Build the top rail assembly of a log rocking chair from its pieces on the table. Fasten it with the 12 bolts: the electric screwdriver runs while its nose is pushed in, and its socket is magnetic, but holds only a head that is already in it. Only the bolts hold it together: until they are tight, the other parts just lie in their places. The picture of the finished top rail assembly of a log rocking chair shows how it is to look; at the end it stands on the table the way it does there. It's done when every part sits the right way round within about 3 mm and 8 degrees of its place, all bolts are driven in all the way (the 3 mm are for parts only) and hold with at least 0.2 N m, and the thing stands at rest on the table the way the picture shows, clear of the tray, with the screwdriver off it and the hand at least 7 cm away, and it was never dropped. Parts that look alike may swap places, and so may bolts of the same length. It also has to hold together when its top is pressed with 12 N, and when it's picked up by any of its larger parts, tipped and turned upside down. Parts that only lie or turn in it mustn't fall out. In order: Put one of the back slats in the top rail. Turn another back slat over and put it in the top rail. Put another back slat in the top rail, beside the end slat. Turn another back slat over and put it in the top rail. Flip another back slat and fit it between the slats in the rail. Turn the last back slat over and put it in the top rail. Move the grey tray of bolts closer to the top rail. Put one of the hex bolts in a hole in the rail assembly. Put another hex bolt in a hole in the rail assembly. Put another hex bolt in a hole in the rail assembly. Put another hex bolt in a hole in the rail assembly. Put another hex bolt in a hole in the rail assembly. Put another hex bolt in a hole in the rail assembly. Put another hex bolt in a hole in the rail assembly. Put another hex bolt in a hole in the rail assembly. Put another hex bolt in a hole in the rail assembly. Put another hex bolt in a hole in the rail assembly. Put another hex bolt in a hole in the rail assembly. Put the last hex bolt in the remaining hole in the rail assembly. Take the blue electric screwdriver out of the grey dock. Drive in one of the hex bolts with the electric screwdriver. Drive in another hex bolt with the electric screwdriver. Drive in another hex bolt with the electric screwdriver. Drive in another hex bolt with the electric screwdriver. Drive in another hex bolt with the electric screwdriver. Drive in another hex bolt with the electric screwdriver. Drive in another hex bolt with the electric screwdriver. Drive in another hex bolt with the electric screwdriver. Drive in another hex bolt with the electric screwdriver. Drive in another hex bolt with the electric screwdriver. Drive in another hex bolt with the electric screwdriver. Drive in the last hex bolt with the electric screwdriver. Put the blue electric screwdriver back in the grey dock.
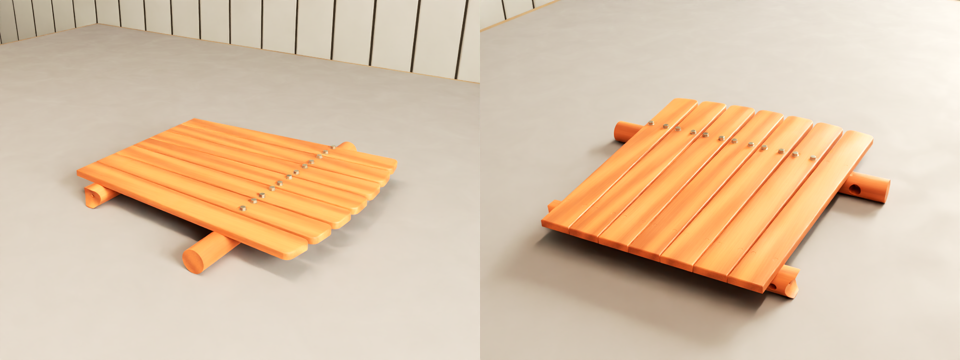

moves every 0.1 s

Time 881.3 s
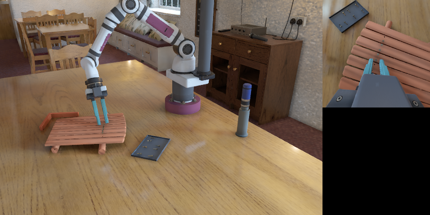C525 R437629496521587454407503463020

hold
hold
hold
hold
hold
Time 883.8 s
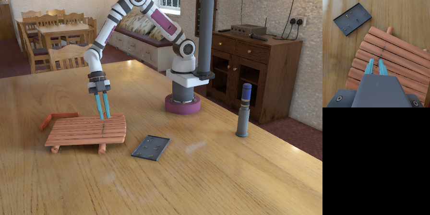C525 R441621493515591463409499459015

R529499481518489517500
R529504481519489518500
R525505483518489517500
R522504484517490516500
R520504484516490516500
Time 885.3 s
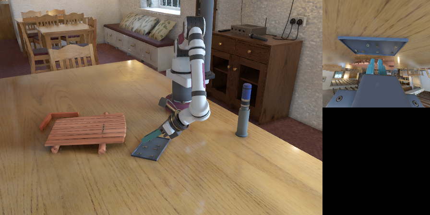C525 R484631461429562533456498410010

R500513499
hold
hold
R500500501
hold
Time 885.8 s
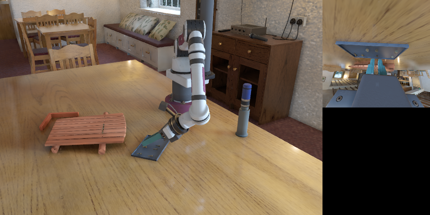C525 R484634461430563533456498410010

hold
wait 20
R500501500
R500503499
R500505499
R500505499
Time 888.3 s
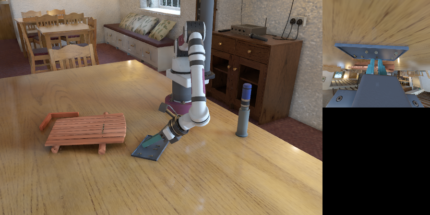C525 R484635461430563533456498410010

R500505499
R500504499
R500504500
R500503500
R500502500
hold
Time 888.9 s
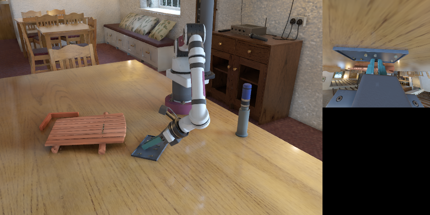C525 R484637461429563533456498410010

hold
hold
hold
hold
hold
R500501500500500500490
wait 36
R500498501499500499500
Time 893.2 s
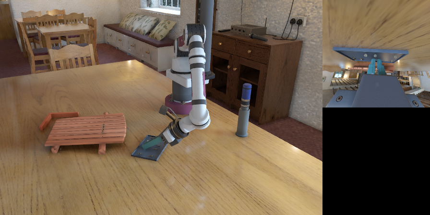C525 R484637461429562533456498410006

R500487500
R496477502497502497500
R487476511492505492500
R477481520487509487500
R472488525482512482500
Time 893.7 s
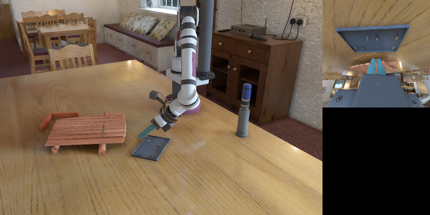C525 R478627465439574529450493414006

R470493527480513480500
R471495526479513480500
R474496524480513480500
R476496521482512481500
R477496518483511483500
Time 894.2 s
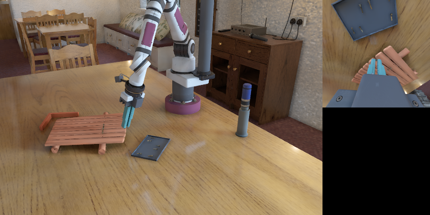C525 R462623479477597506428487432006

R480496516484510485500
R481496515485509486500
R481496516486509486500
R479495517485510485500
R475495519484510485500
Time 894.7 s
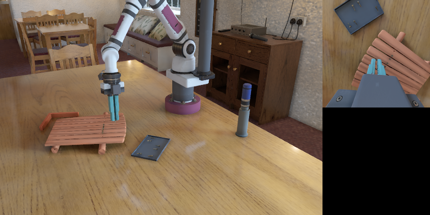C525 R450621490504598479414493450006

R473495520484509485500
R474497519486508487500
R478501515489507490500
R486507510493504494500
R494511505496502497500
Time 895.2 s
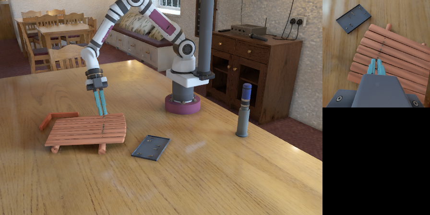C525 R437621500520587456407503463006

R498514502
R500513500
R500508500
hold
hold
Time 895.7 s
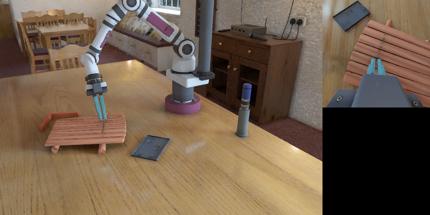C525 R436626500521587454407503464006

hold
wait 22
R501501500
R501503500
R500503500
R500503500
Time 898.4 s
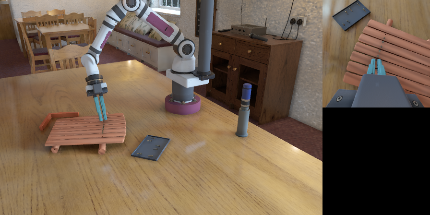C525 R436627500521587455407503464006

hold
R500502500
R500502500
R500502499
hold
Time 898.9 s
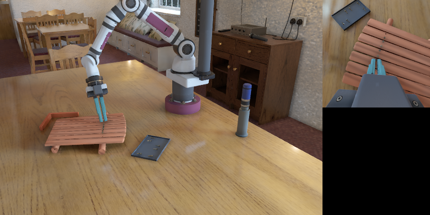C525 R436628500521587455407503464006

R500501500
hold
hold
hold
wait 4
R500501500
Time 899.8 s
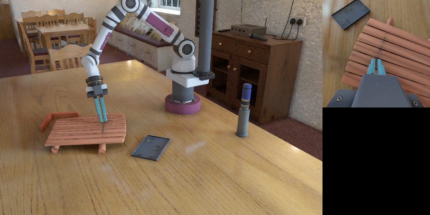C525 R436628500521587455407503464006

R500502500
R500502500
R500502500
hold
R500500500500500500514
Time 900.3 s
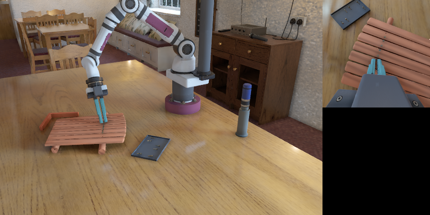C525 R436629500521587455407503464006

R500500500500500500506
hold
hold
hold
hold
